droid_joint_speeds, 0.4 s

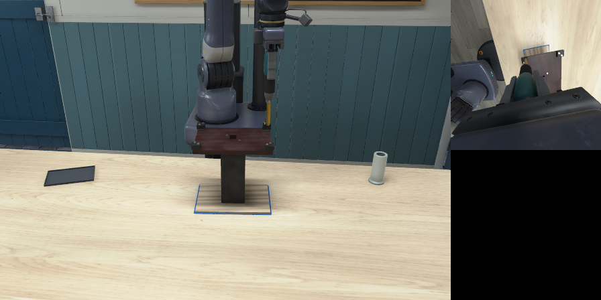R joints -28 16 76 1 89 -72, 413 195 357, -1 0 -100, 99 17 -1, 34. Torso joints 466. Base. Camera 1507 201 649, -90 -10 -43, -11 99 -1

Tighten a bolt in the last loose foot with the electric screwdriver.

[0.00, 0.00, 0.01, 0.00, 0.00, 0.00, 1.00, 0.000, 0.000, 0.000, 0.000]
